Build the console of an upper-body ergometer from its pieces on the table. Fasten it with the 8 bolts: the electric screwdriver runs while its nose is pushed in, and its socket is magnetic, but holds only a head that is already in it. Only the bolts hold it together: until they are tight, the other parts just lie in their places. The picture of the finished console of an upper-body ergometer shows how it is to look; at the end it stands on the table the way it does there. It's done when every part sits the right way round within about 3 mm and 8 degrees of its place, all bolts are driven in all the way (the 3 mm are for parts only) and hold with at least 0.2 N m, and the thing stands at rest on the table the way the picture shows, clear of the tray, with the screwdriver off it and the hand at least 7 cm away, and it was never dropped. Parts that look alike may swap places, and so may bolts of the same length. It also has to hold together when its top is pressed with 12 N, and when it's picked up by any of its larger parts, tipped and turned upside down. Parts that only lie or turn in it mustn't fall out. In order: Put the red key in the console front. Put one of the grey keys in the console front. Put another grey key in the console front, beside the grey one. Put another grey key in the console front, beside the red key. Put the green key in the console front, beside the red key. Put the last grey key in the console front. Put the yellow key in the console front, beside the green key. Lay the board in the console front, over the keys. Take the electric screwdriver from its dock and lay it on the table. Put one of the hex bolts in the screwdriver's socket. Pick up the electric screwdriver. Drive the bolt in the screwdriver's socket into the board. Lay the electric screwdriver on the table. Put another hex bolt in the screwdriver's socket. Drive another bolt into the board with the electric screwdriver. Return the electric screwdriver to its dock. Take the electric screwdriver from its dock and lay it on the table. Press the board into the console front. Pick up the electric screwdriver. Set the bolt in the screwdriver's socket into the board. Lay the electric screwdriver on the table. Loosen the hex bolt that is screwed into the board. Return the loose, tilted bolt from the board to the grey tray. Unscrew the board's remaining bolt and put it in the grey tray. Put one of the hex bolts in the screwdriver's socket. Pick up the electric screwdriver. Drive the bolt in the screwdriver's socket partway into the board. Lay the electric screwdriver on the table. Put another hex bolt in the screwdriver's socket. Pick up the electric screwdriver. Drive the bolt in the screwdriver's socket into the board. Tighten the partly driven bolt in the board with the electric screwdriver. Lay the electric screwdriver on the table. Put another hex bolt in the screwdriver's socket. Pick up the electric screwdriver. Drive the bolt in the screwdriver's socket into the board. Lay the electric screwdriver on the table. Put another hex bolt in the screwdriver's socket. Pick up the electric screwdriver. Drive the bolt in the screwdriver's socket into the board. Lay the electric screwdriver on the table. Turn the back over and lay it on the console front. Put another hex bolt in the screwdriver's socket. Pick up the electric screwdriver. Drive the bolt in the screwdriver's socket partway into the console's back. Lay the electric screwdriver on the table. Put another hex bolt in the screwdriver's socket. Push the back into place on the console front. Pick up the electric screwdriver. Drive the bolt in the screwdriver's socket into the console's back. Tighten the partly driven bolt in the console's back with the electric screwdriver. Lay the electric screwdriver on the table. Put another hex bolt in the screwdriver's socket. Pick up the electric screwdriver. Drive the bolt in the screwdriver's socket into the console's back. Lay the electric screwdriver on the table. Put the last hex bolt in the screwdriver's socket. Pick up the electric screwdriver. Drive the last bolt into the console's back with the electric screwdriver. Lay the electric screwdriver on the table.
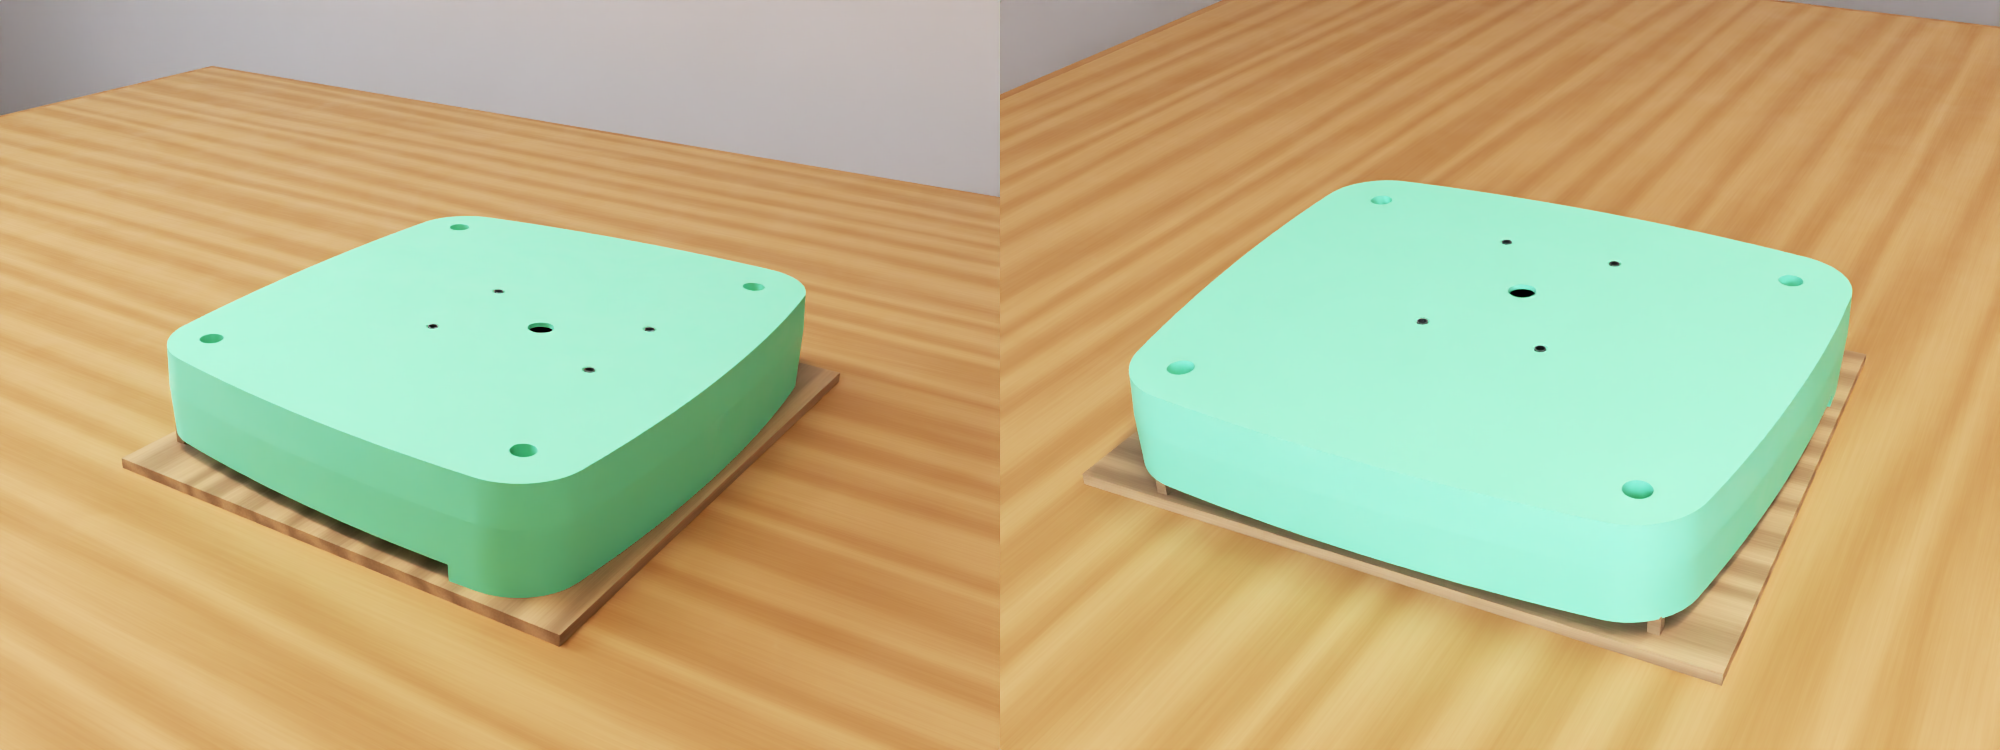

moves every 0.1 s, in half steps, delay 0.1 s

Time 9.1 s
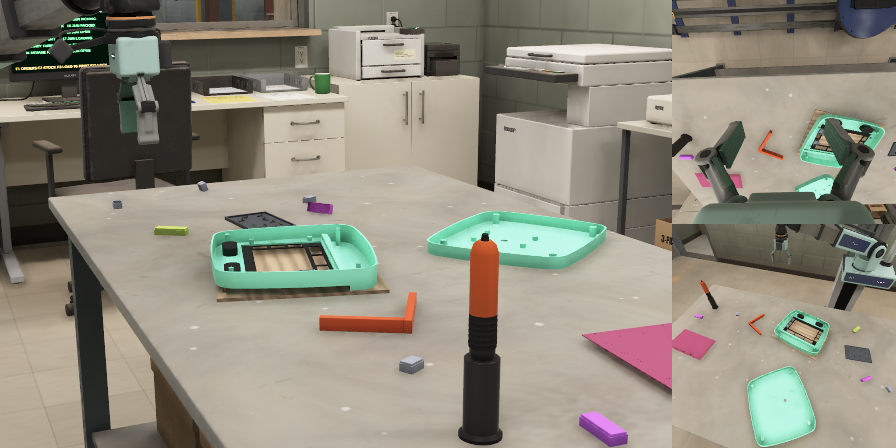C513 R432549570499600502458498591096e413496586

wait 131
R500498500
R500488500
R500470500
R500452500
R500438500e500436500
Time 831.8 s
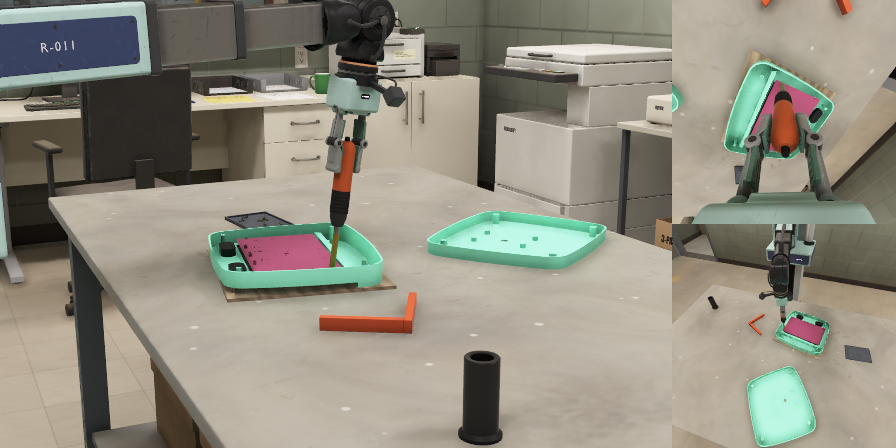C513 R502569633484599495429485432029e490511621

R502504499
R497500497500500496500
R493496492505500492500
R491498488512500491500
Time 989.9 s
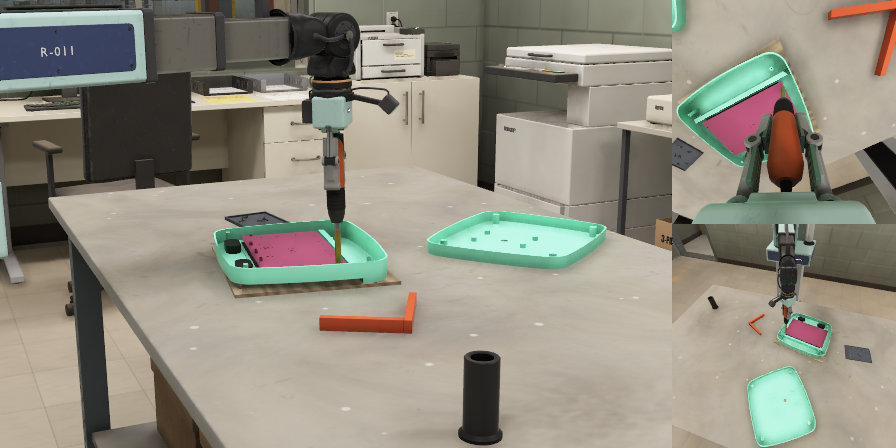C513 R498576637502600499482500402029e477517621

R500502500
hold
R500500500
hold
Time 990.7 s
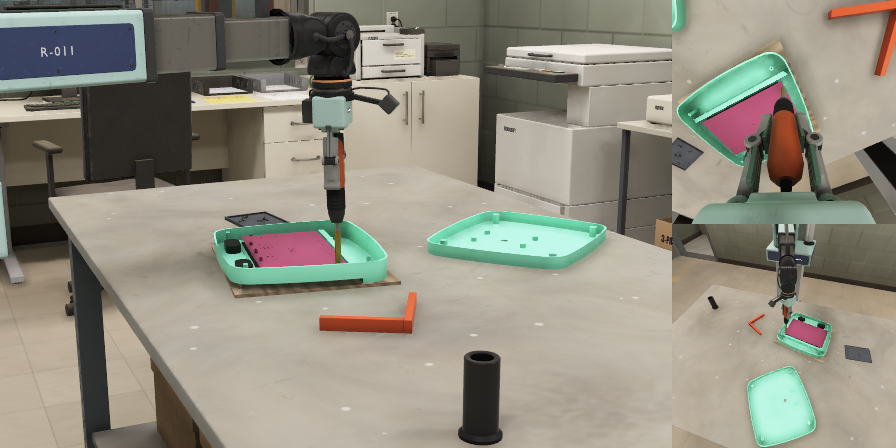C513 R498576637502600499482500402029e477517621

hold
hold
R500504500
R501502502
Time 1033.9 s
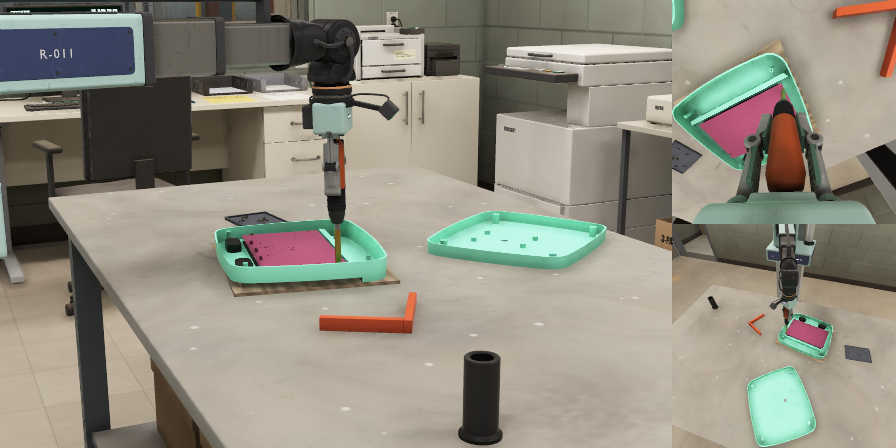C513 R498578639503600499482499402030e477519623

hold
hold
R503504501
R503504503
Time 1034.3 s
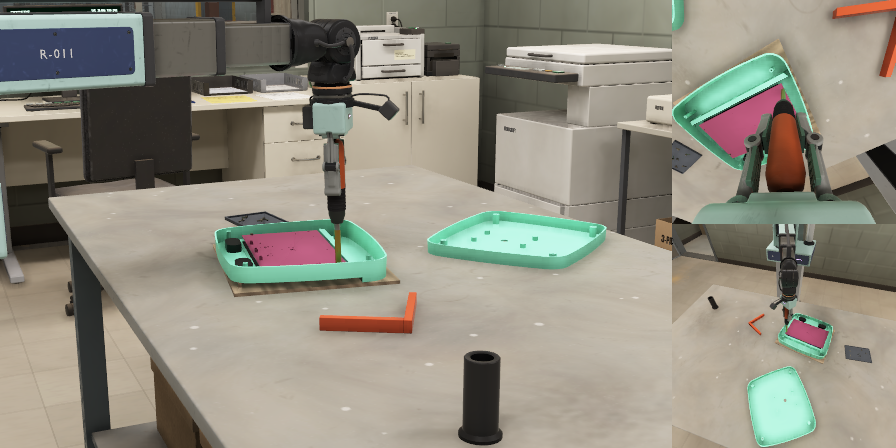C513 R498578639503600499482499402030e477519623

hold
hold
hold
hold
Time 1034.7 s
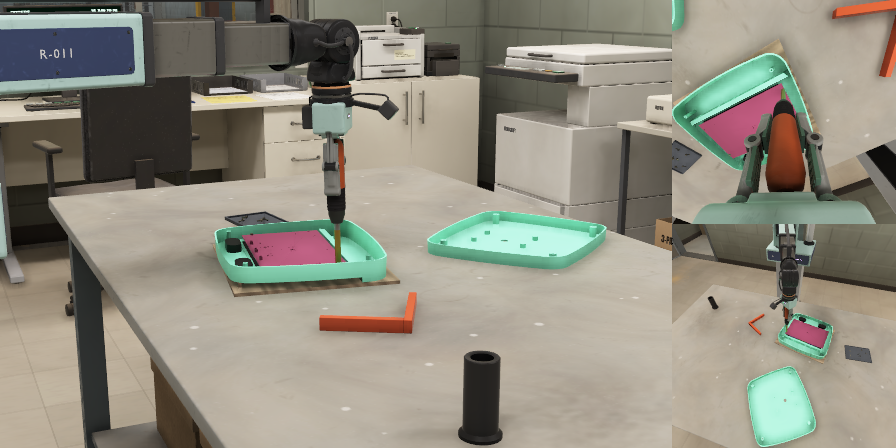C513 R498578639503600499482499402030e477519623

hold
hold
hold
hold
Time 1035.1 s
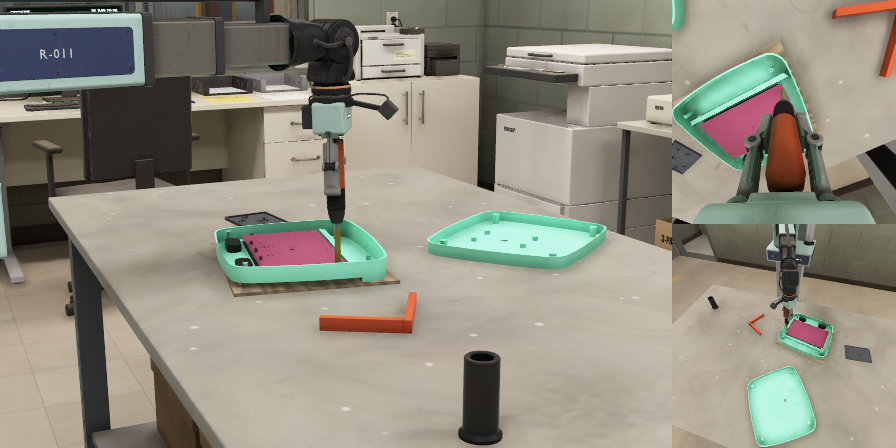C513 R498578639503600498482499402030e477519623

hold
hold
hold
hold
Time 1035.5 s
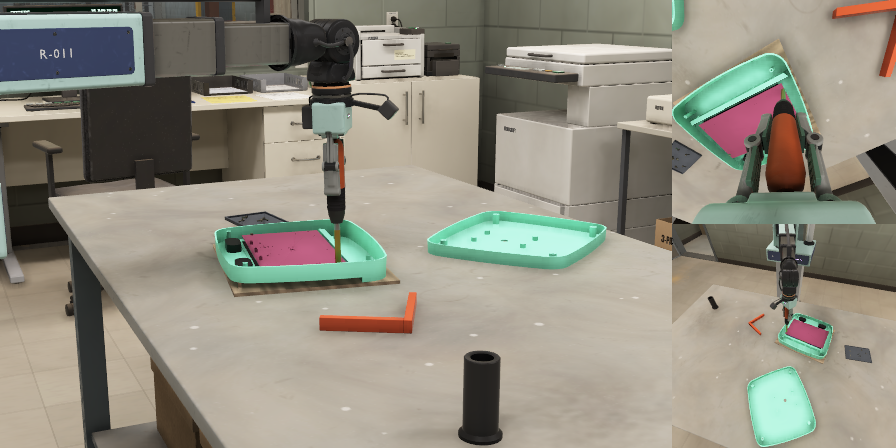C513 R498578639503600498482499402030e477519623

hold
hold
hold
hold
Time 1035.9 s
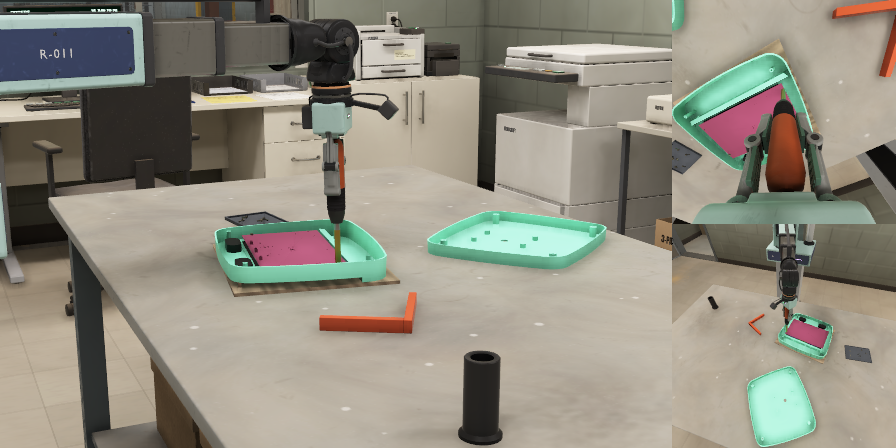C513 R498578639503600499482499402030e477519623

hold
hold
hold
hold
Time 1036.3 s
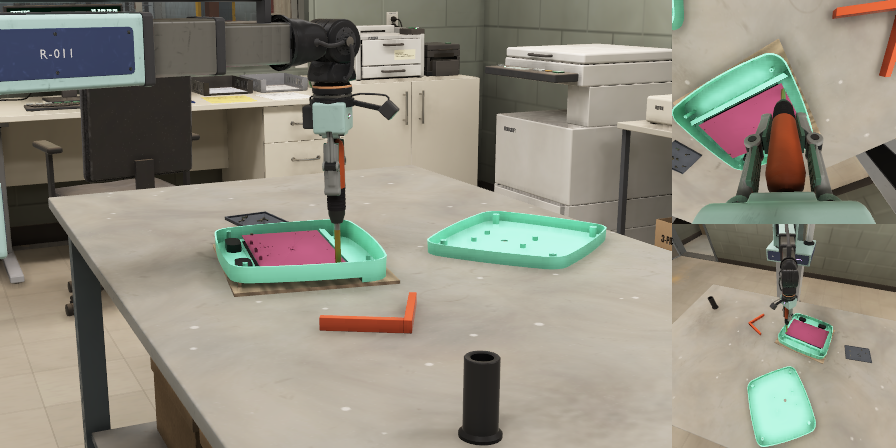C513 R498578639502600498482499402030e477519623

hold
hold
hold
hold
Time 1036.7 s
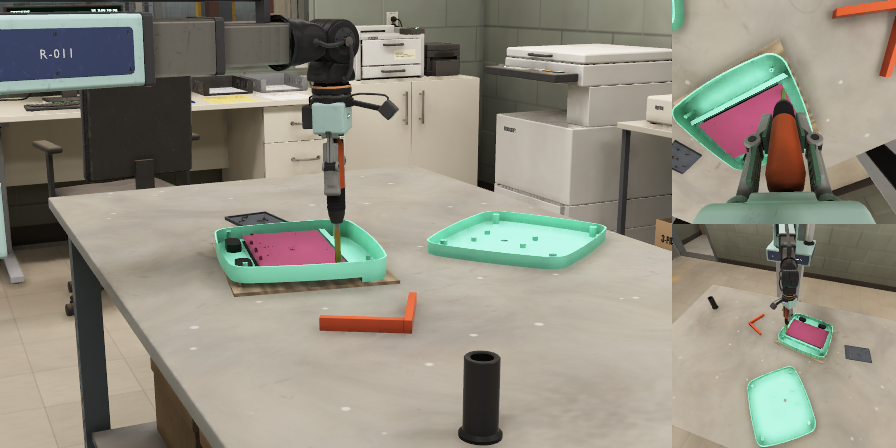C513 R498578639503600498482499402030e477519623

hold
hold
hold
hold
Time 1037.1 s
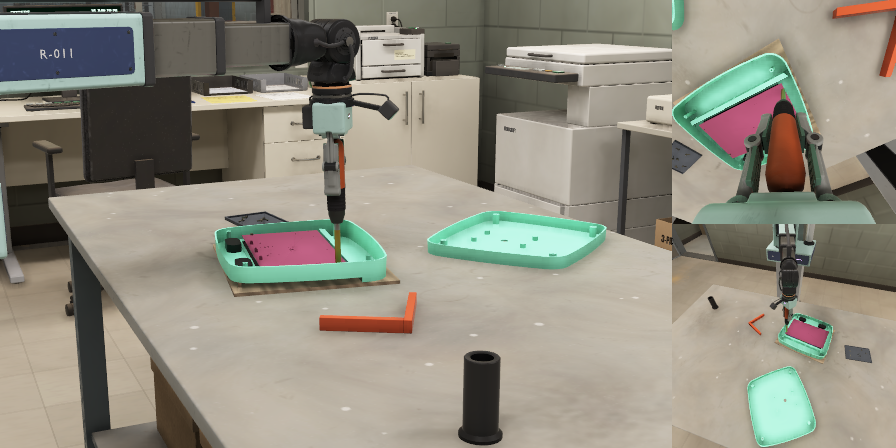C513 R498578639503600499482499402030e477519623

hold
hold
hold
hold
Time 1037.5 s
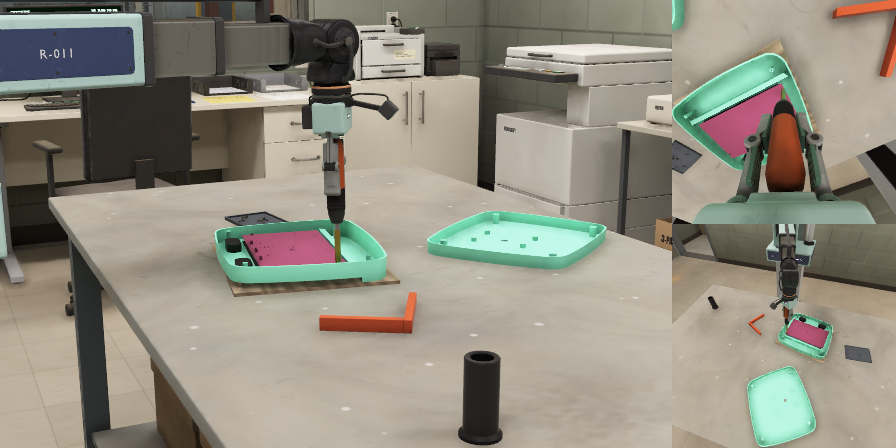C513 R498578639503600499482499402030e477519623

hold
hold
hold
hold
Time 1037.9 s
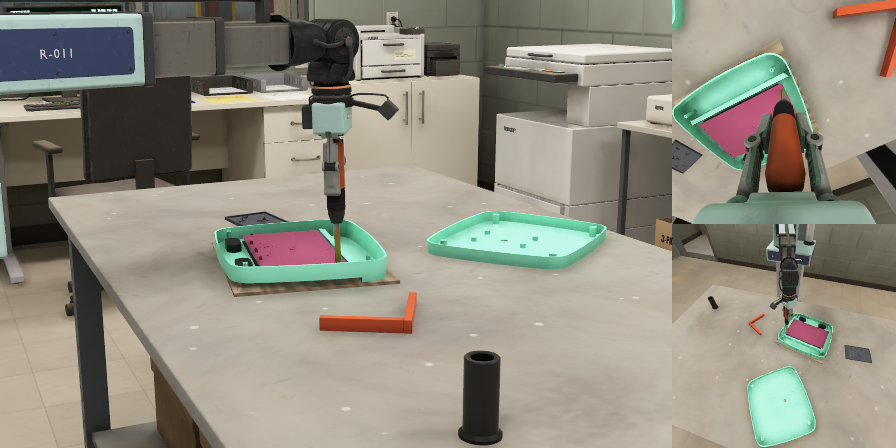C513 R498578639503600499482499402030e477519623

hold
hold
hold
hold
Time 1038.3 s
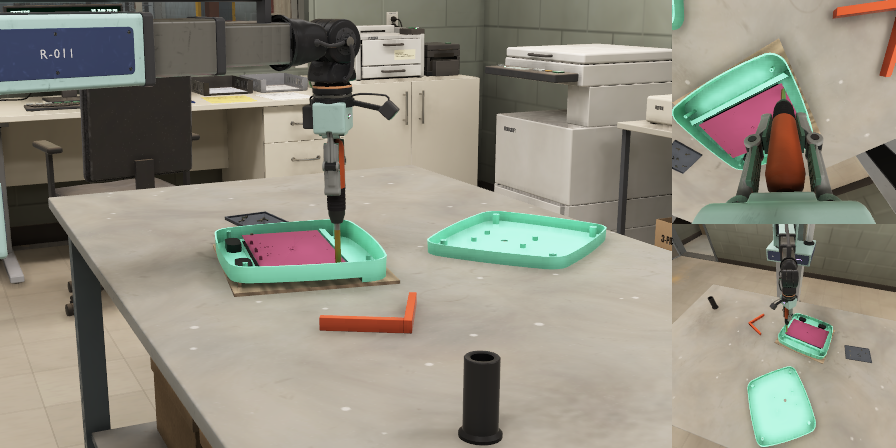C513 R498578639502600499482499402030e477519623

hold
hold
hold
hold
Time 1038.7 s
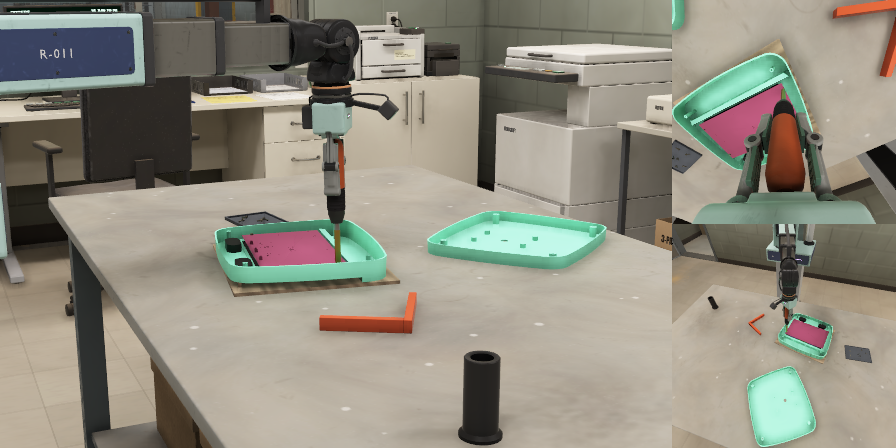C513 R498578639503600499482499402030e477519623

hold
hold
hold
hold
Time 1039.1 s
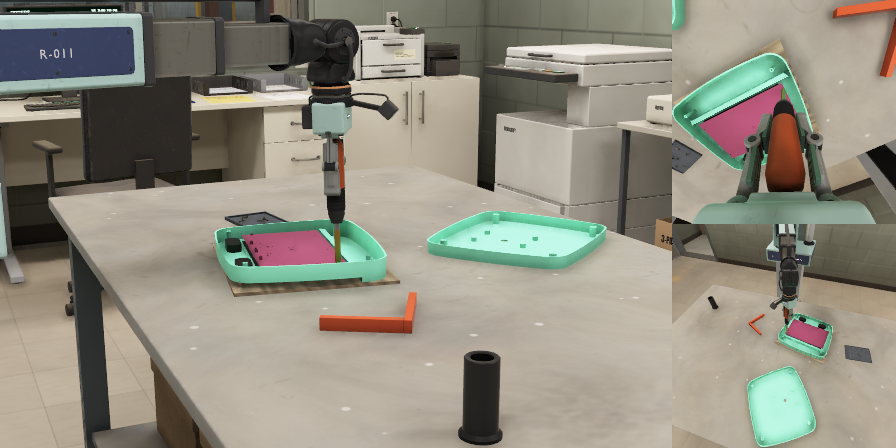C513 R498578639503600499482499402030e477519623

hold
hold
hold
hold
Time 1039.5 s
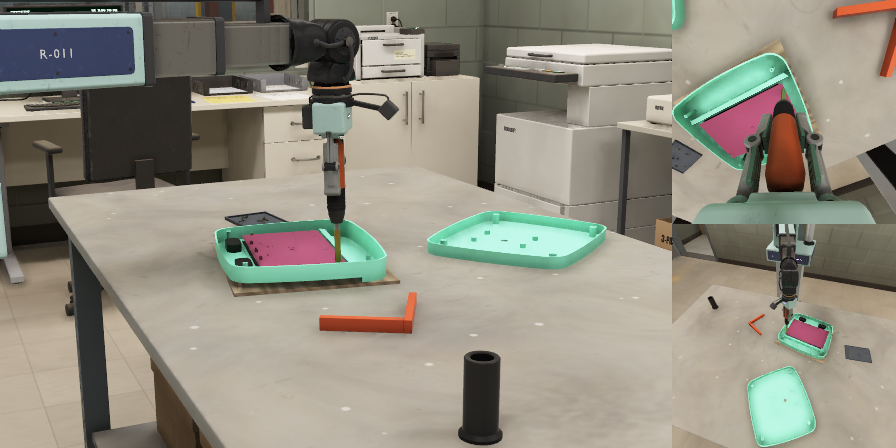C513 R498578639503600499482499402030e477519623

hold
hold
hold
hold
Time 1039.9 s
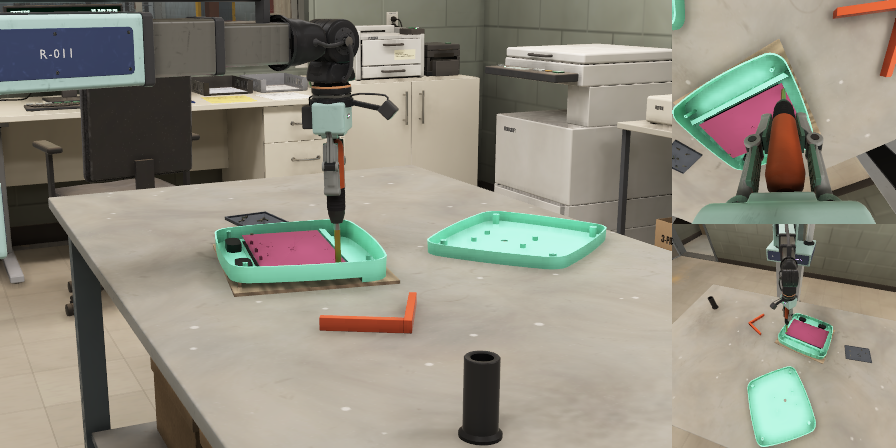C513 R498578639503600499482499402030e477519623

hold
hold
hold
hold
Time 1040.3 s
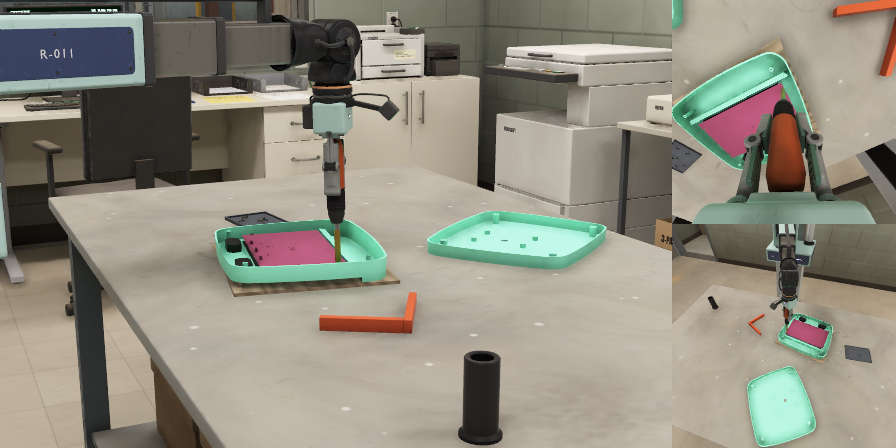C513 R498578639502600499482499402030e478519623

hold
hold
hold
hold
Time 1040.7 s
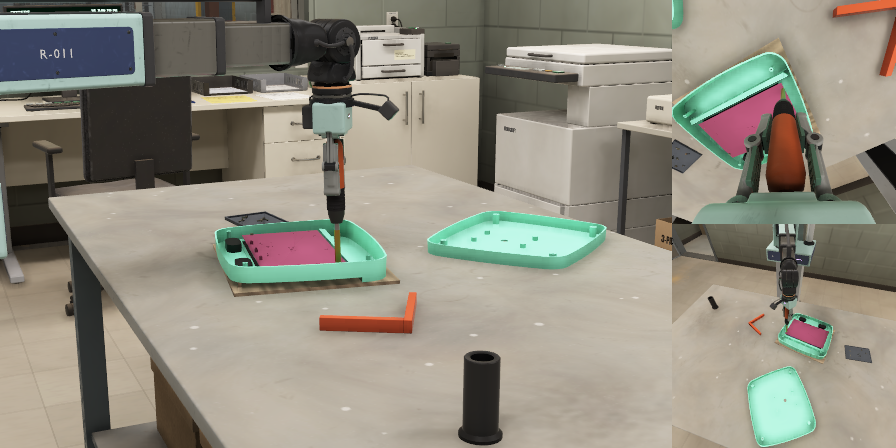C513 R498578639502600499482499402030e477519623

hold
hold
hold
hold
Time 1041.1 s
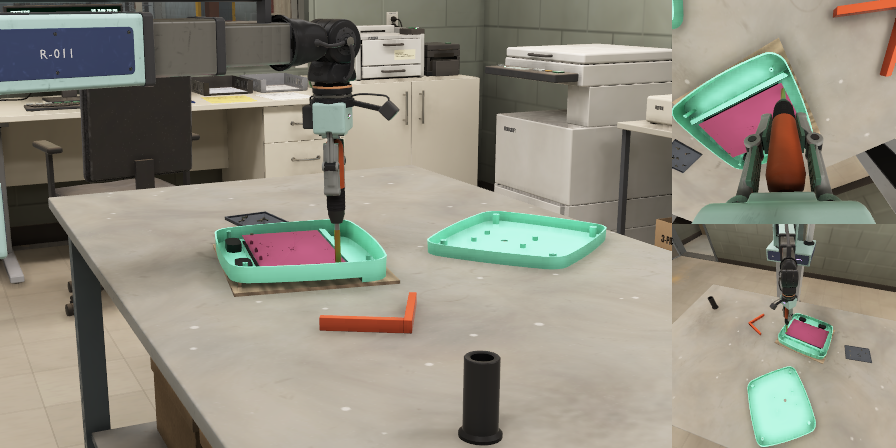C513 R498578639502600499482499402030e478519623

hold
hold
hold
hold
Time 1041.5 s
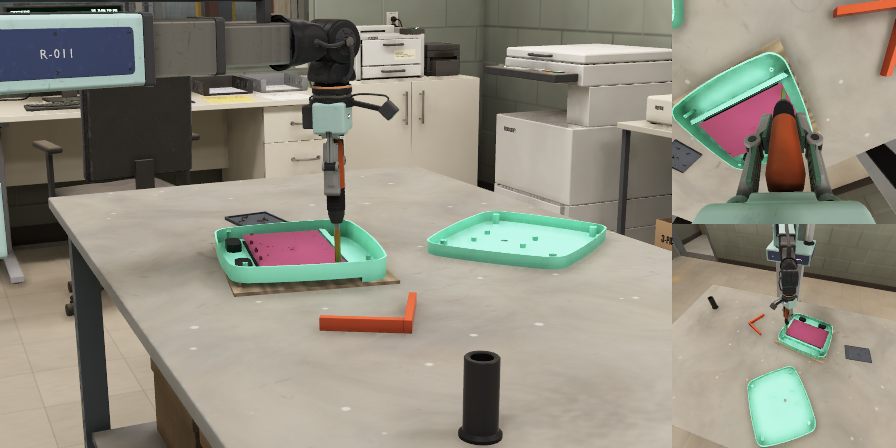C513 R498578639502600499482499402030e477519623

hold
hold
hold
hold
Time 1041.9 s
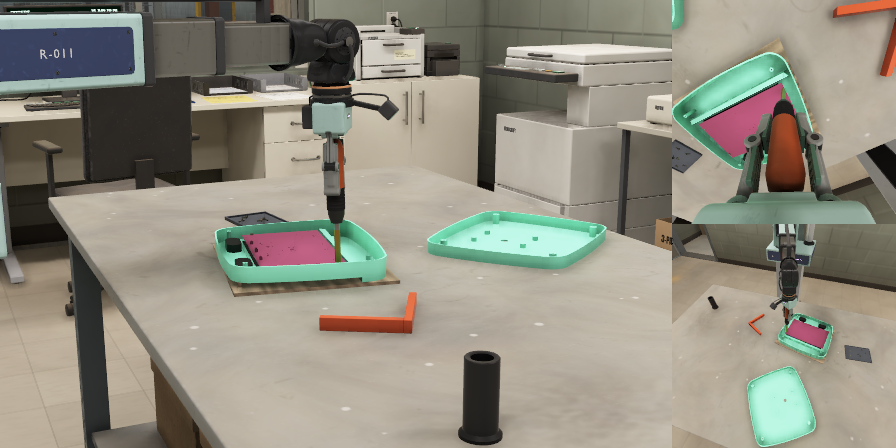C513 R498578639502600499482499402030e477519623

hold
hold
hold
hold
